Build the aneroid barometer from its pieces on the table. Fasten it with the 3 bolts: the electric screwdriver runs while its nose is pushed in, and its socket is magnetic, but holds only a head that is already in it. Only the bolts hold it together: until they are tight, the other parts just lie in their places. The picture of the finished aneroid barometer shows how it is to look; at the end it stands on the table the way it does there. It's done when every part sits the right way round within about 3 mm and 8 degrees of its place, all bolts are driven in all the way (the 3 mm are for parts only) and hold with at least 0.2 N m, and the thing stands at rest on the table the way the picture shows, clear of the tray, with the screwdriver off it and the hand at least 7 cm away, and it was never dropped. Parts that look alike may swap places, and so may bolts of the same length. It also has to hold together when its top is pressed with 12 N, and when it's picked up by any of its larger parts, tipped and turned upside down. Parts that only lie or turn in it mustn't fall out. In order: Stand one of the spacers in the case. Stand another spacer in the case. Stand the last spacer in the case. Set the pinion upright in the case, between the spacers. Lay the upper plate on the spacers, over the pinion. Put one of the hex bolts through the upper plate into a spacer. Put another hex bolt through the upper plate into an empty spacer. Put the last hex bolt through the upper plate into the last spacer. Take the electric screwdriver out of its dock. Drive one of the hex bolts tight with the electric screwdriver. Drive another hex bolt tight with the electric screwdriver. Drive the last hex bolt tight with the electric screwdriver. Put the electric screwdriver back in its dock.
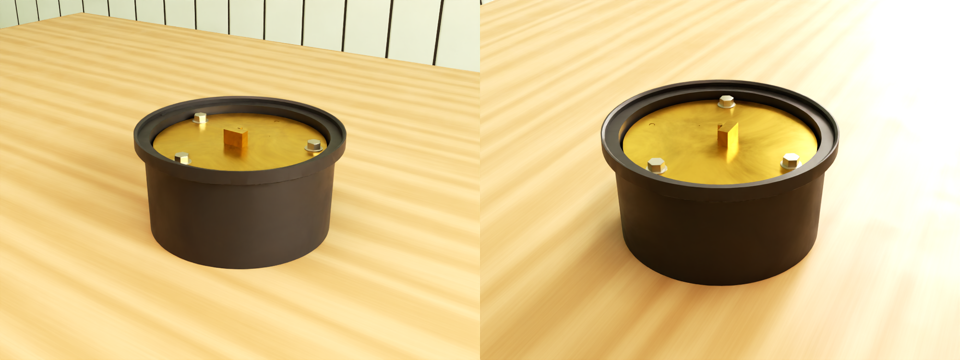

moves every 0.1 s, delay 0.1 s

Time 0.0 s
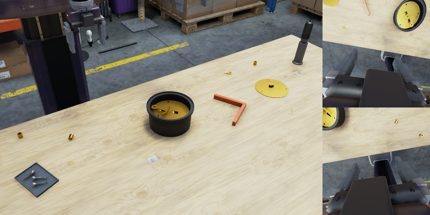C538 R439620481499600500415499447094e405504495 L526600517500600500414500448094e480497542

R499499500 L498499500
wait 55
R498500500500500500460
R496504498500501500460
R494510494500503500467
R492517488500505499500
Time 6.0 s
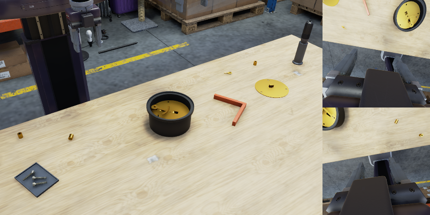C538 R438621481498600500415499448054e406504495 L526600517500600500414500448094e480497542

R490524483500506499500
R488531479500508500500
R487536476499510500500
R486538475499510500500 L499499501
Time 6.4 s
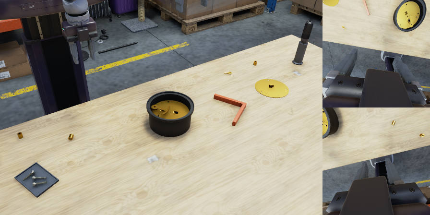C538 R435631474499600501410499456046e409511488 L526600517501600500414500448094e480497542

R486538474499510500500
R485538473499511499500
R485538472499511499500
R486537472499510499500
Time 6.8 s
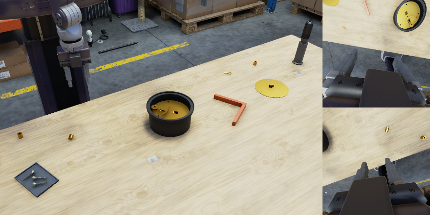C538 R430647463499600501405499470046e411524477 L526600517501600500414500448094e480497542

R486538472499510500500
R486538472499511500500
R485538473499511500500
R485536476499509499500
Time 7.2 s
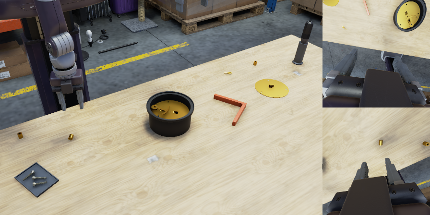C538 R425663452499600501401499484046e410539465 L526600517501600500414500448094e480497542

R486534481499507499500
R489529486499505500500
R493524490499504500500
R497516495
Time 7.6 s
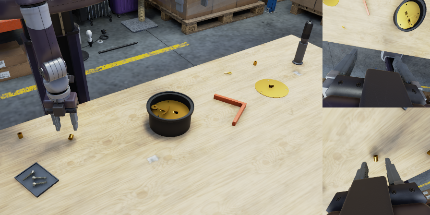C538 R420677444499600501400499495046e407553458 L526600517501600500414500448094e480497542

R498509499
R499503500
hold
hold
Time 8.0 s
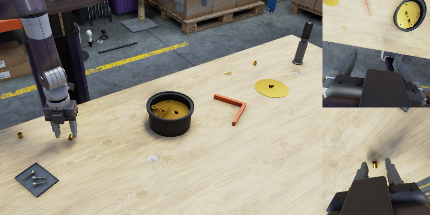C538 R419682442499600501400499497046e406558457 L526600517500600500414500448094e480497542

hold
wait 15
R499500500500500500479
R500501500500501500500
R500503500500502500500
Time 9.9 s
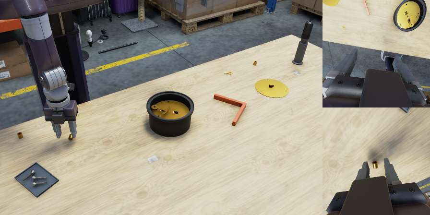C538 R419683442499600501400499497026e406558457 L526600517500600500414500448094e480497542

R500504501500502500500
R500505501500502499500
R501504501500503499500
R502504501500503500500
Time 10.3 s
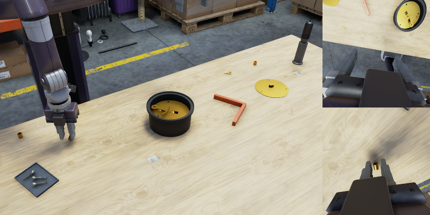C538 R420685442499600501400499500025e406560457 L526600517500600500414500448094e480497542

R501504500
R500504500500501500500
R499504500
R500504500
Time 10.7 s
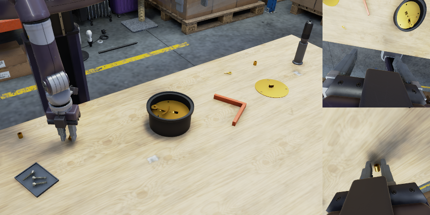C538 R420687442499600501400499503025e407563458 L526600517500600500414500448094e480497542

R499505500
R499505501
hold
R500501501
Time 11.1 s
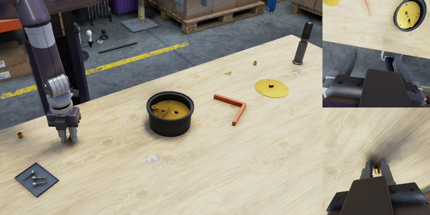C538 R420689442499600501400499503025e407565458 L526600517500600500414500448094e480497542

hold
hold
R499501500
hold
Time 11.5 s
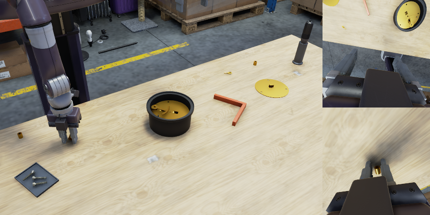C538 R421689442499600501400499503025e407565458 L526600517500600500414500448094e480497542

R499501500
R498501500
hold
R499499500
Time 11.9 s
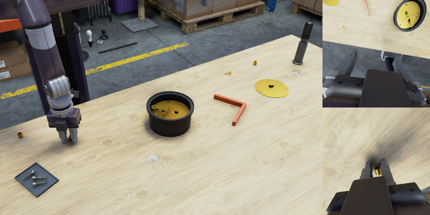C538 R421690442499600501400499503025e407566458 L526600517500600500414500448094e480497542

hold
hold
hold
hold
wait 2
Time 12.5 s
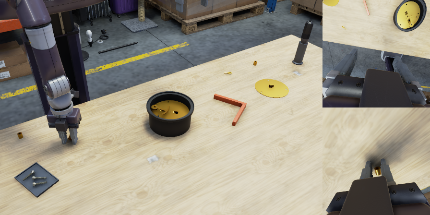C538 R421690442499600501400499503025e407566458 L526600517500600500414500448094e480497542

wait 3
R498499501500500500475
hold
R499500500
hold
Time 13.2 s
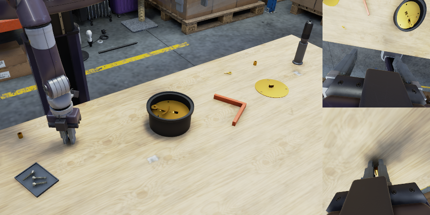C538 R420690442499600501400499503014e407566458 L526600517500600500414500448094e480497542

hold
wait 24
R499498500 L497500500500500500460
R499495501 L494502498499501501460
R499491501 L488505493498502503460
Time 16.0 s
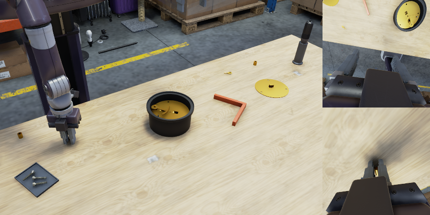C538 R420689442499600501400499503014e407566458 L525601516500600500414500448070e480497542

R500485502501501499500 L479508488497504504470
R502480503502503497500 L472512483495505506500
R504478505503506496500 L467515481494506508500
R506480507505510494500 L464517479494507509500
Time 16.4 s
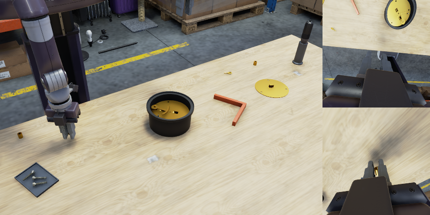C538 R421683443502600502400502506014e406560458 L517605511493600495412492453025e479498540

R509482510507513492500 L461519476493507509500
R511482513508514491500 L459521474492507509500
R511481513509515491500 L460520474492507509500
R511481513510515490500 L462519476492507508500
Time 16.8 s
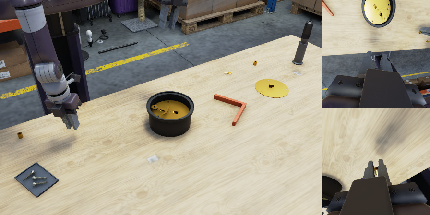C538 R426675447513599510404511525014e403554459 L501614500480597487410477464025e480502534

R511482513510515490500 L463518477491507508500
R512482513511515491500 L462517478491507508500
R512482513511515492500 L460517477491507508500
R511482513512515492500 L459518476491507508500
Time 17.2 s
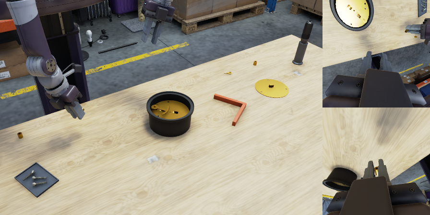C538 R431668452529594519413517547014e399549461 L486621491468593480410464477025e480507527

R511482513513514492500 L460518476491506509500
R511481513513514492500 L461517475490506508500
R511481514514513493500 L461517475490506508500
R511481514514513493500 L462517477490506508500
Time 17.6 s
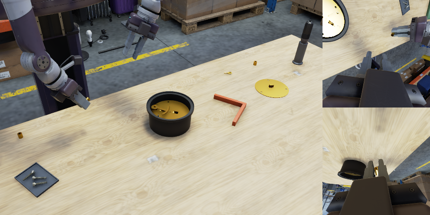C538 R436661458543586527427515567014e396546461 L470629480456585473413452490025e478515519

R511482513514513494500 L463516478489505508500
R510483512514512494500 L465515480489505507500
R509484512513510495500 L469514482491505506500
R508487510511508495500 L475512485493504505500
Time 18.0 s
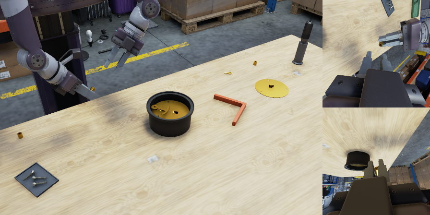C538 R440653463555576535441506581014e395544461 L455636471445576466418442504025e475526511

R505490507508506497500 L482508490494502504500
R503494505505503498500 L489505496496501502500
R501496503502501499500 L495501499
hold
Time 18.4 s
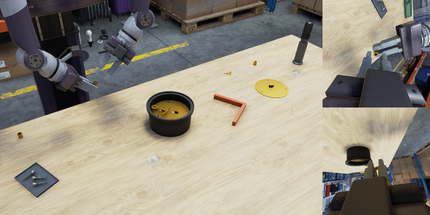C538 R442650465560570538447499585014e394544461 L449640467440572464421440511025e473532507

hold
hold
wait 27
L498501500
L495503498
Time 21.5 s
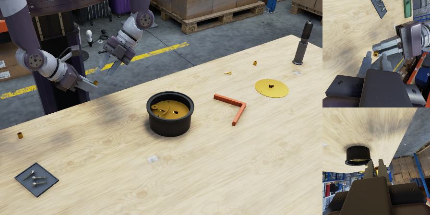C538 R442650465560570538447500585014e394544461 L449640467440571463421439511025e473533507

L493506495
L491509493
L492510493
L494507496
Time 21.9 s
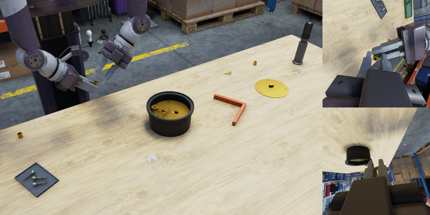C538 R442650465560570538447500585014e394544461 L446643465440571464421439511025e471535505

L496503498
hold
hold
hold
L499499501499500501475
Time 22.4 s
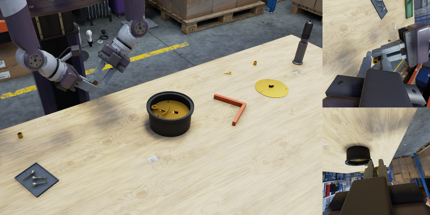C538 R442650465560570538447500585014e394544461 L444645464440571464421439511025e470537503

hold
L500500501500500500500
hold
hold
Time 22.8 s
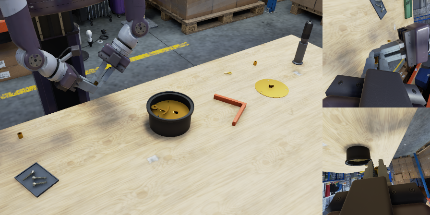C538 R442650465560570538447499585014e394544461 L444645464440571463422439511014e470538503

hold
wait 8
R499499501500500500514
R499499501500500500511
hold
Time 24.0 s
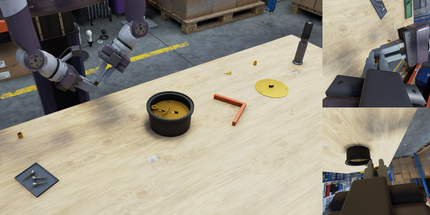C538 R442650465560570538447499585027e394544461 L445645464440571463422439511014e470538503

hold
hold
R498498500 L499498501
R496497499 L500497501
R492494498 L503497503
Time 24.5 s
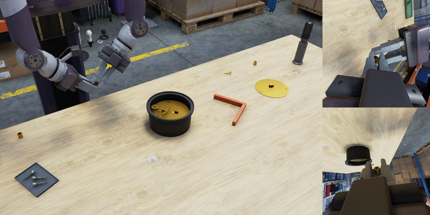C538 R442650465560570538447499585025e394543461 L445645464440571463421439511014e470538503

R488490496 L507496504501500499500
R486488493498499500500 L514497506502500496500
R485488492496497501500 L522499507504499494500
R488491493493495503500 L532503509507499491500
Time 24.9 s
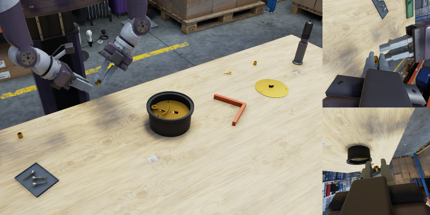C538 R438647463560571537447500585025e391540460 L448644465441573464420441510014e472536505

R491495495491492504500 L541508511509499487500
R495498498489490505500 L546511512510499485500
R497499499487489505500 L547512512510499484500
R497500500487488505500 L548513513511499483500
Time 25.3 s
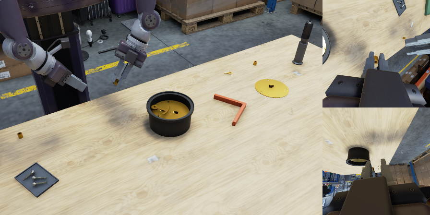C538 R434644460553578534438508578025e390535461 L463647469454584472412453503014e476534507

R497501500487488506500 L549515514511498483500
R497501499487488507500 L550516513511498483500
R497500499488487507500 L550515512510498483500
R498500499488486507500 L548515512510498483500
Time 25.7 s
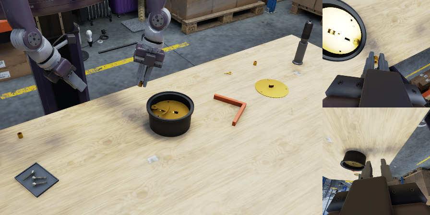C538 R433645460541587526425516564025e393530466 L484653474475596485404474496014e481535507

R497501500489486507500 L543515511509499484500
R497501500489487507500 L534515510507499487500
R497500499490487508500 L524515508505499490500
R497500499490486508500 L514513505504499493500
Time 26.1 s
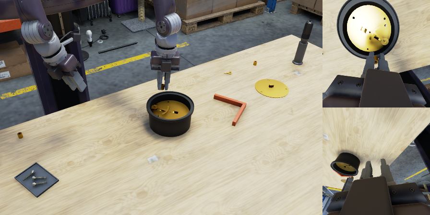C538 R432646459528594518413517545025e397527469 L502659478494600496401494492014e485540506

R496500499491486509500 L505510503
R496500499492486509500 L500505501
R496500499492485509500 L499502501
R496500500493486508500
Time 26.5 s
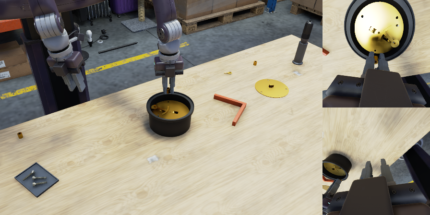C538 R431646458513599510404510525025e403525471 L505664479500600500400500491014e485544505

R497500500494488507500 L499499501
R498500500495491506500
R498499499496494504500
R498499500498497502500
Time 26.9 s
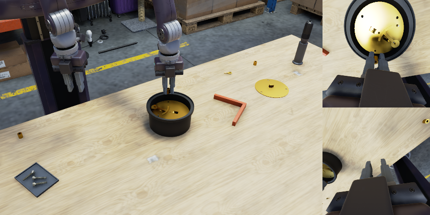C538 R430646458502600502400502507025e408524473 L505664480500600500400500491014e485544505

R499499500499499501500
hold
hold
hold
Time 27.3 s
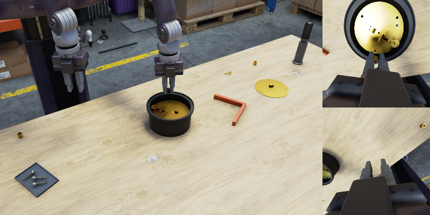C538 R430646457499600500400499504025e409524474 L505664480500600500400500491014e485544505

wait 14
L499500500
L499502500
L499504500
L499504501
L499503501
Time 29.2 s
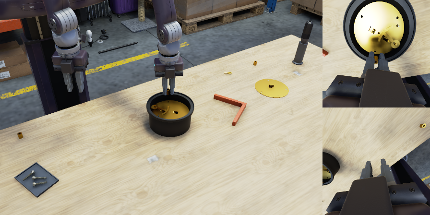C538 R430646457499600500400499504025e409524474 L505665479500600500400500491014e485546505

L499503500
L499504500
L500505500
L500505501
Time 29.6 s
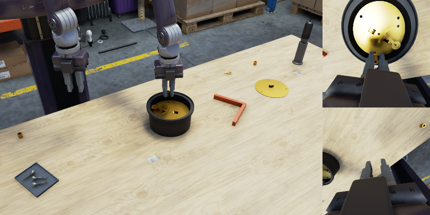C538 R430646457499600500400499504025e409524474 L505667479500600500400500491014e486547504

L499505501
L499504500
L499504500
L499504501
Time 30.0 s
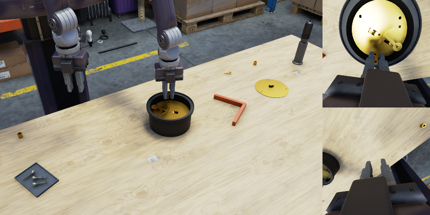C538 R430646457499600500400499504025e409524474 L506670479500600500400500491014e486550504

L498505501
L499505500
L500504500
L500503501
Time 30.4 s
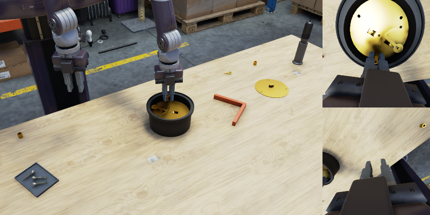C538 R430646457499600500400499504025e409524474 L505672479500600500400500491014e486552504

hold
L499500501
L499500501
L498501501
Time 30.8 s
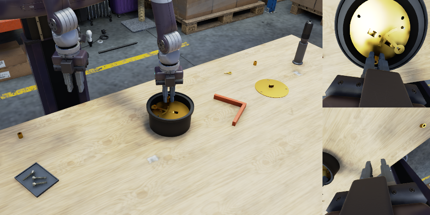C538 R430646457499600500400499504025e409524474 L506673479500600500400500491014e486553504

L498501501
hold
L500500501
L500501501
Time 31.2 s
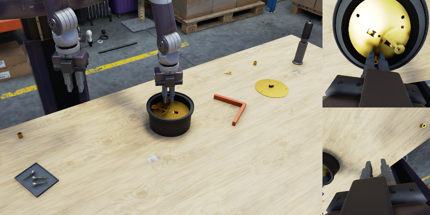C538 R430646457499600500400499504025e409524474 L505674480500600500400500491014e486554504

hold
L499500500
L499499500
hold
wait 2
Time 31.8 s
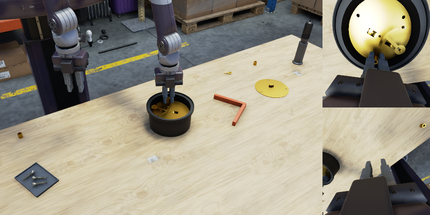C538 R430646457499600500400499504025e409524474 L506674480500600500400500491014e486554504

hold
hold
hold
hold
hold
hold
hold
hold
L499499500
L499499499
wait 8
L500499501
hold
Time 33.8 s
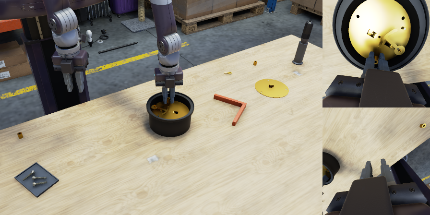C538 R430646457499600500400499504025e409524474 L505674479500600500400500491014e486554504

hold
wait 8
L499499501500500500514
L499499501500500500505
hold
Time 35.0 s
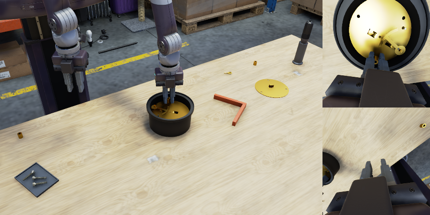C538 R430646457499600500400499504025e409524474 L506674479500600500400500491020e486554504

hold
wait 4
L499498500
L499494500
L499490500
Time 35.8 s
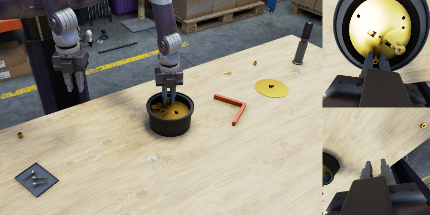C538 R430646457499600500400499504025e409524474 L506674479500600500400500491019e486554504

L499484500
L499480500
L499479500
L499483501
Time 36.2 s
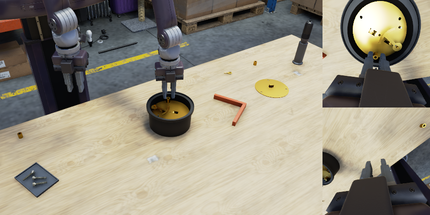C538 R430646457499600500400499504025e409524474 L506668479500600499400500491019e486549504

L500490501
L500495501
hold
hold
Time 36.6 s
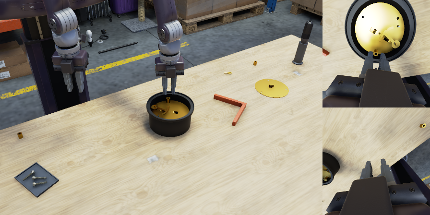C538 R430646457499600500400499504025e409524474 L506664479500600500400500491019e486545505

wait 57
R498499500500500500521
R495501500500501500500
R491503499500502500500
R482507498500504500500
